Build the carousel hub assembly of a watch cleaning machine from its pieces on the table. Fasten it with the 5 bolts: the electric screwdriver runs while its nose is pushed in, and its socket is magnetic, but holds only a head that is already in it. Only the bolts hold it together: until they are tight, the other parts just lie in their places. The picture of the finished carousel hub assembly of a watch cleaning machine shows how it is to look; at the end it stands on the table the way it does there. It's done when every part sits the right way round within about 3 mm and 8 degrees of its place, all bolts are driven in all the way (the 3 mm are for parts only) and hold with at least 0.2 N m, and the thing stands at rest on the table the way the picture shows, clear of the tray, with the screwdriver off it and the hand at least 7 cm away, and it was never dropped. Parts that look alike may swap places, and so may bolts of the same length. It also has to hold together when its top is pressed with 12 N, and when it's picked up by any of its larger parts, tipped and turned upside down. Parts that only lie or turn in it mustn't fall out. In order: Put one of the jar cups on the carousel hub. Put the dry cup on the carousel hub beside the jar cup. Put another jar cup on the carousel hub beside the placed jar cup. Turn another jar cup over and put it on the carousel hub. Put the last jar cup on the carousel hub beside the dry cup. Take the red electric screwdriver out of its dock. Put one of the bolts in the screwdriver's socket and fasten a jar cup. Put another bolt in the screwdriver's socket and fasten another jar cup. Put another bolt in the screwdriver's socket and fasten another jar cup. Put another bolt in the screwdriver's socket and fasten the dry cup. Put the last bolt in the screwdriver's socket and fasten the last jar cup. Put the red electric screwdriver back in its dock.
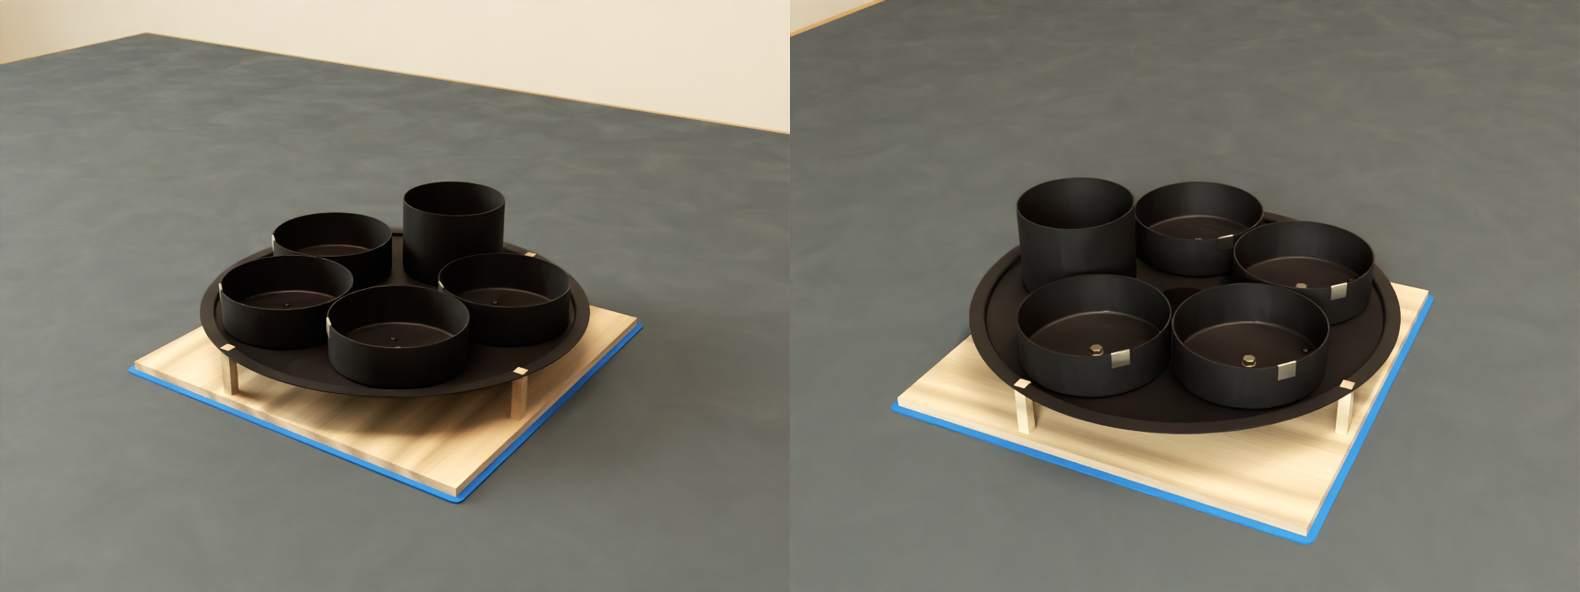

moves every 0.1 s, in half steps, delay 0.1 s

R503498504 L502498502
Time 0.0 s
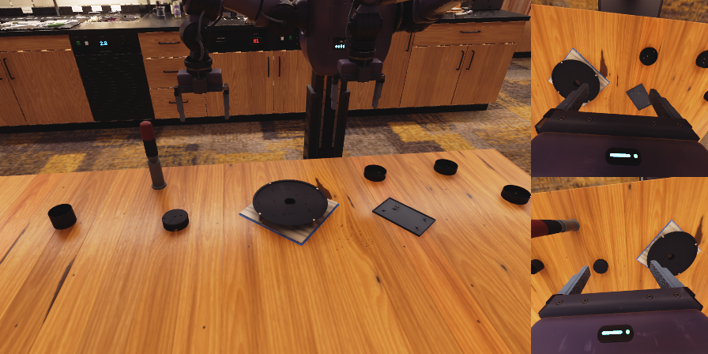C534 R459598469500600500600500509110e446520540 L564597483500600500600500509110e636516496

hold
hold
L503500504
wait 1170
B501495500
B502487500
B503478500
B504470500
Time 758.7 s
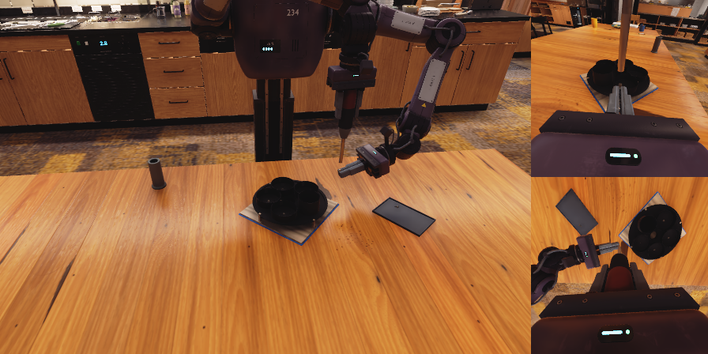C534 R555594462500600500402500479038e483507481 L555640462407527473473500596001e638559529

R497510505
R496518503
R498520502
R499518504
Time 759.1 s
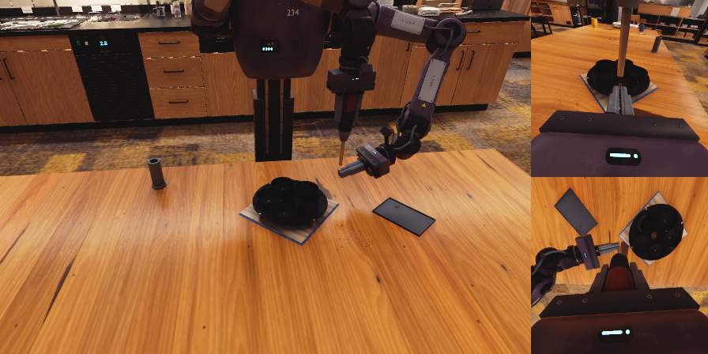C534 R555597461500600500402500479038e483508480 L555640462407527473473500596001e638559529

R499510504
R499504504
R497500505500494500500
R497498505500480500500 L498496502
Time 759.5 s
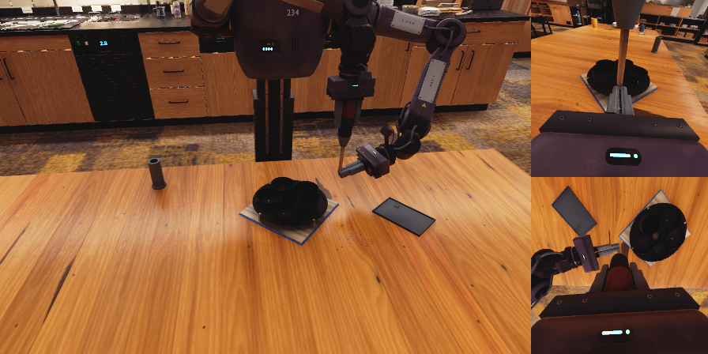C534 R555601462500600500402500479038e484510480 L555640462407527473473500596001e638559529

R496498503500462500500
R496500503500444500500
R496500503500434500500e508482515
R497500505500432500500
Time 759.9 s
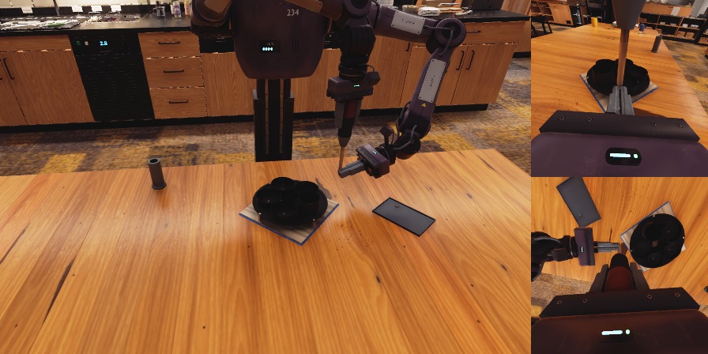C534 R555601462500600500412500453038e484508481 L555641462408527473472500596001e638559529

R497500505498432500500 L498496502498500502500
R496500503500432500500 L498496502
R496498501500432500500e506502501
R496498503500432500500e503510493
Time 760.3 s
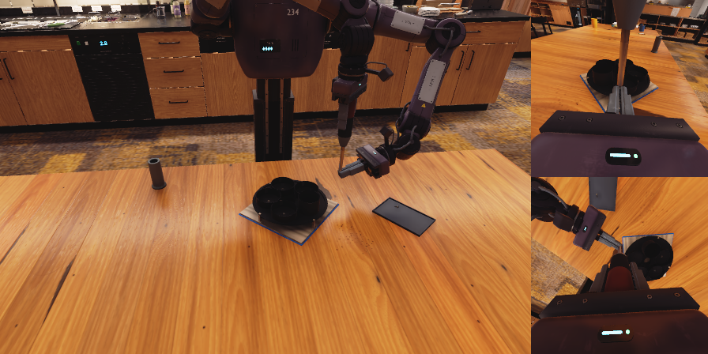C534 R555601462500600500448500415038e485504484 L555641462407527473472501596001e638559529

R496498503500432500500
R496496503500432500500e506504501
R497494505500442500500
R498496502500456500500
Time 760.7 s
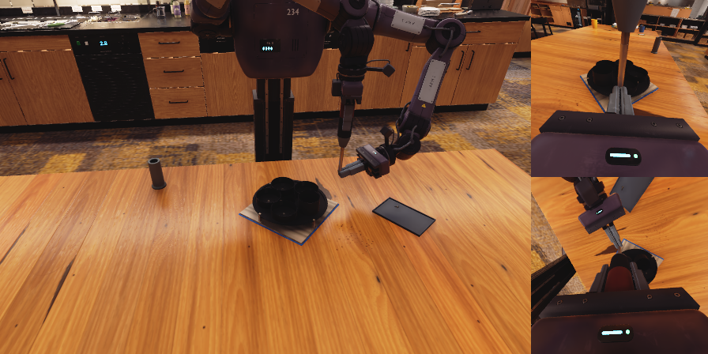C534 R555601462500600500498500400038e485505483 L555640462407526473473501596001e638559529

R498496502500472500500e506504499
R496496503500488500500
R496496503
hold
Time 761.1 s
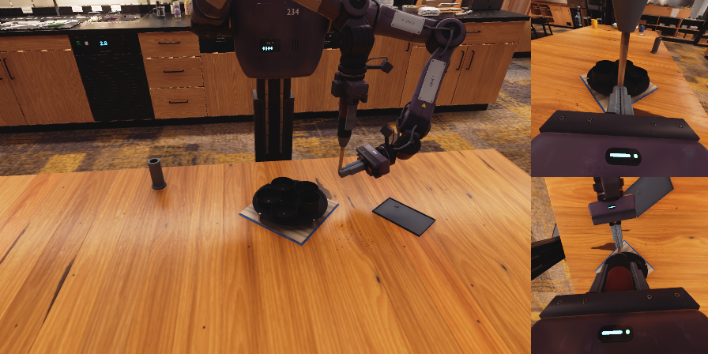C534 R555601462500600500521500402038e485505483 L555640462407526473473501596001e638559529

hold
L498498502
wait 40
L498500502500500500514
hold
hold
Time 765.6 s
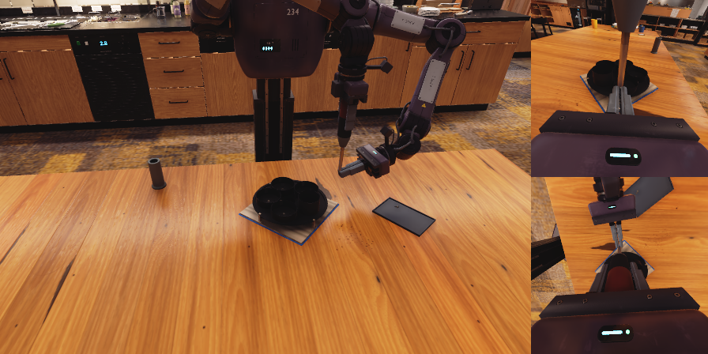C534 R555602462500600500520500402038e485505483 L555640462407526473473501596001e638559529

hold
hold
hold
hold
hold
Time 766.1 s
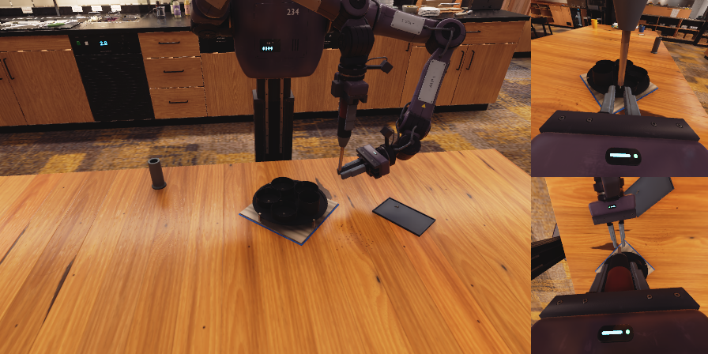C534 R555601462500600500520500402038e485505483 L555641462407526473473500596015e638559529

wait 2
R496494501 L500496502
R491490497 L513494504502500498500
R480490489 L527492506508498497500
R457496470 L546490509519494495500
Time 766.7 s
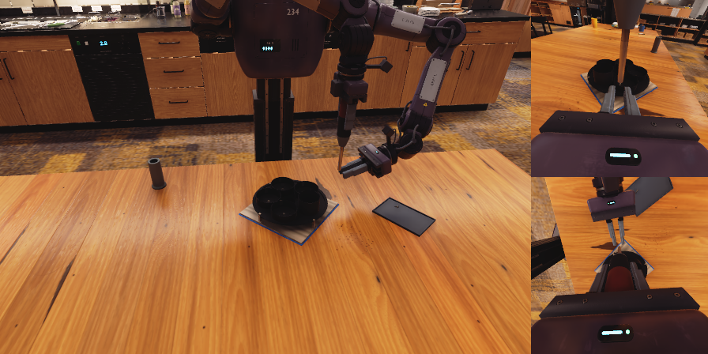C534 R554601461500600500521500402038e484504483 L557640462407527474472499596015e638558529

R436502453 L556492508533490491500
R425506443 L545498501547484487500
R420510441 L529506494556478483500
R432516450 L525508492558474481500
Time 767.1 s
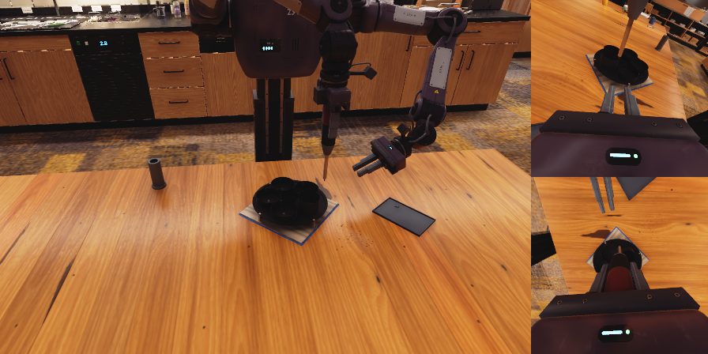C534 R540602450500600500520500402038e475503480 L568639463413541474462474589015e640553536

R448526463 L525508492558470481503
R469538480 L527510492556468481500
R487542494 L527508492552466480500
R496532501 L527508492550462480500
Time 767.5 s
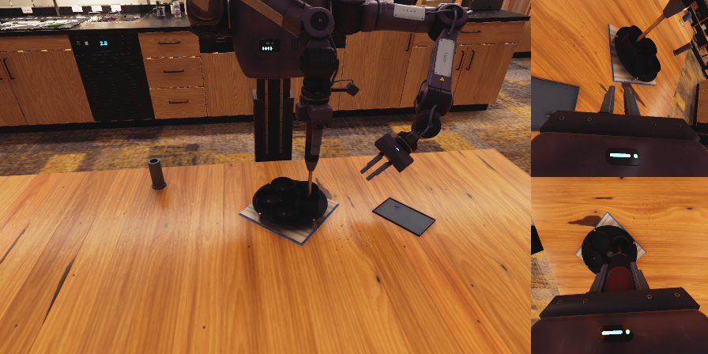C534 R531610443500600501520500402038e469506476 L574642461426563479439448559018e641550537

R496516503 L525508490547458479496
L525508490545456477500e493490469
R498498502 L525506492543454477500
L527508492539452478506
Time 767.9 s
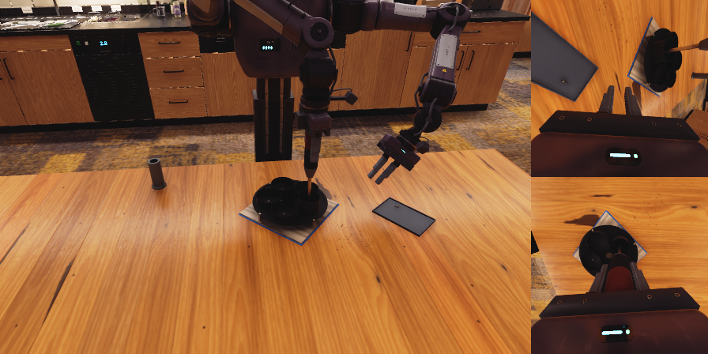C534 R531614442500600500520500402038e469508475 L580644458443581483418445515018e640549533

L527508492537450476500
L527506492535448475500
L527506492530446473500e485492454
L527506494526446472500
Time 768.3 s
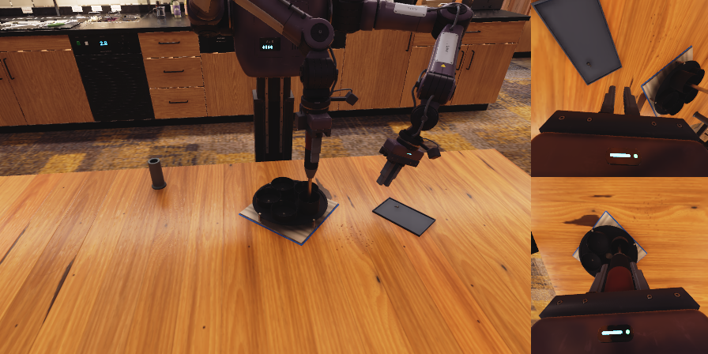C534 R531614442500600500520500402038e470509475 L587646456465593490413463468014e638548526

L529506494524444472500
L529516494520444473500
L527528494516446471500
L521542495511456476500
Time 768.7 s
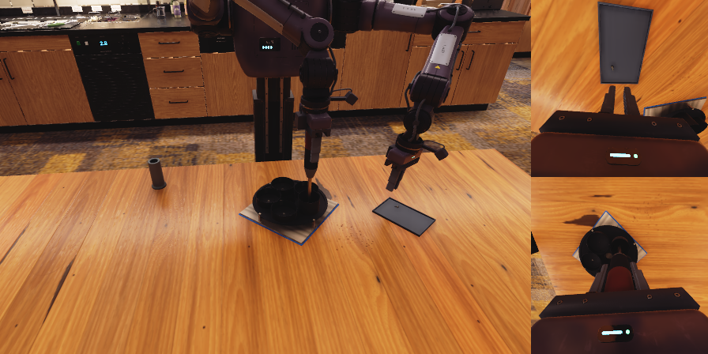C534 R531614442500600500520500402038e470509475 L594650454488599496430489429014e635547517

L516550498507468483500e473516456
L510538500502482490500
R497494505 L502518500499494496500
hold
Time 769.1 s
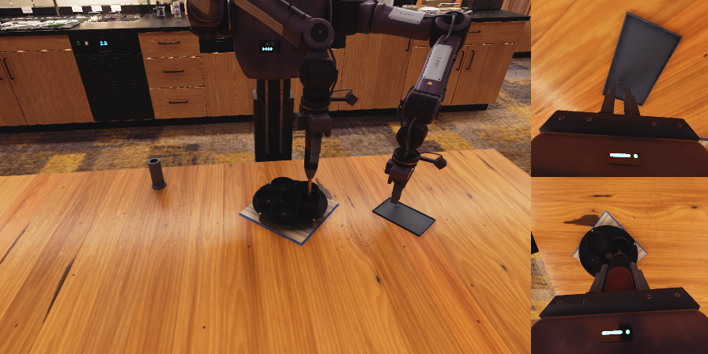C534 R531614442500600500520500402038e470509475 L597659453499600500446499416014e630551509

hold
L498498502
hold
hold
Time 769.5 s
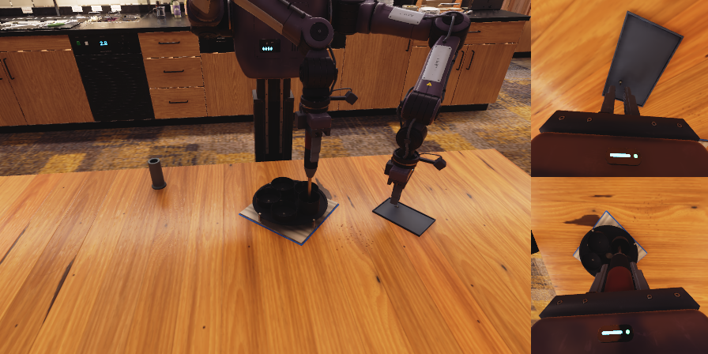C534 R531614443500600500520500402038e469509475 L597659453499600500446499416014e630551508

hold
hold
hold
L498498502
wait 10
